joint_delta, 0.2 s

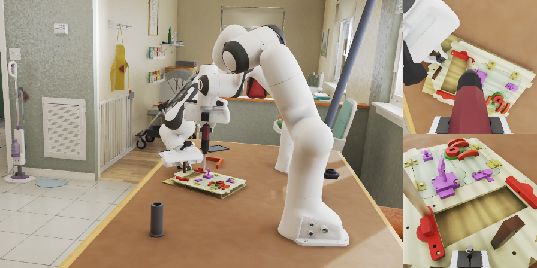R joints -12 49 27 107 34 66 38, 534 -109 38, -56 66 -50, 77 64 0, 2. L joints -5 29 59 112 -30 55 -22, 456 -99 229, 1 -2 -100, -100 0 -1, 34. Camera 208 1623 590, 15 -96 -22, -99 -16 4

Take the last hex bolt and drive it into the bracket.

R501503499499499497499499 L502504496502497500501466
